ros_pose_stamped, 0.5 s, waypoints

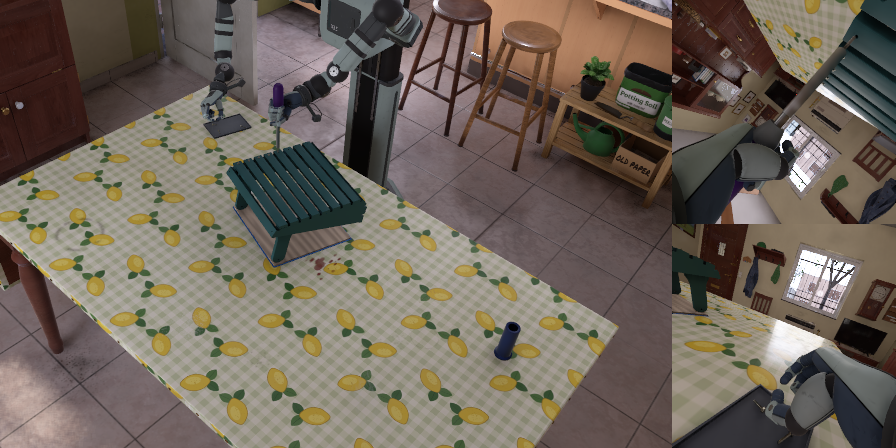R 541 -219 40, 28 53 -80, 95 -6 30, 3, tips 15 28 90, 15 51 92, 6 36 62, -8 34 55. L 673 207 321, 86 50 -9, -49 87 7, 0, tips 30 -53 87, 17 -30 59, 5 -29 58, -8 -27 54. Base. Camera 1823 1338 1449, -58 -44 -69, -65 75 7
right_pose: {position: {x: 0.5410, y: -0.2192, z: 0.0401}, orientation: {x: -0.661, y: -0.680, z: -0.304, w: 0.089}}
right_gripper: {position: 0.0030}
right_thumb: {thumb_x: 0.0147, thumb_y: 0.0279, thumb_z: 0.0904}
right_index: {index_x: 0.0150, index_y: 0.0507, index_z: 0.0915}
right_middle: {middle_x: 0.0055, middle_y: 0.0362, middle_z: 0.0624}
right_ring: {ring_x: -0.0082, ring_y: 0.0341, ring_z: 0.0553}
left_pose: {position: {x: 0.6732, y: 0.2068, z: 0.3212}, orientation: {x: -0.165, y: 0.721, z: 0.198, w: 0.643}}
left_gripper: {position: 0.0000}
left_thumb: {thumb_x: 0.0295, thumb_y: -0.0527, thumb_z: 0.0867}
left_index: {index_x: 0.0166, index_y: -0.0301, index_z: 0.0587}
left_middle: {middle_x: 0.0051, middle_y: -0.0292, middle_z: 0.0580}
left_ring: {ring_x: -0.0077, ring_y: -0.0265, ring_z: 0.0539}
base: {forward: 0.0000, left: 0.0000, turn_left: 0.000}

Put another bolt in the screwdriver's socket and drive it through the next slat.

right_pose: {position: {x: 0.5410, y: -0.2193, z: 0.0400}, orientation: {x: -0.661, y: -0.680, z: -0.304, w: 0.089}}
right_thumb: {thumb_x: 0.0150, thumb_y: 0.0278, thumb_z: 0.0905}
right_index: {index_x: 0.0151, index_y: 0.0503, index_z: 0.0915}
right_middle: {middle_x: 0.0055, middle_y: 0.0366, middle_z: 0.0618}
right_ring: {ring_x: -0.0082, ring_y: 0.0341, ring_z: 0.0554}
left_pose: {position: {x: 0.6708, y: 0.2080, z: 0.3213}, orientation: {x: -0.166, y: 0.721, z: 0.197, w: 0.644}}
left_thumb: {thumb_x: 0.0285, thumb_y: -0.0539, thumb_z: 0.0860}
left_index: {index_x: 0.0182, index_y: -0.0381, index_z: 0.0477}
left_middle: {middle_x: 0.0041, middle_y: -0.0382, middle_z: 0.0500}
left_ring: {ring_x: -0.0082, ring_y: -0.0354, ring_z: 0.0429}
base: {forward: 0.0001, left: 0.0002, turn_left: 0.000}
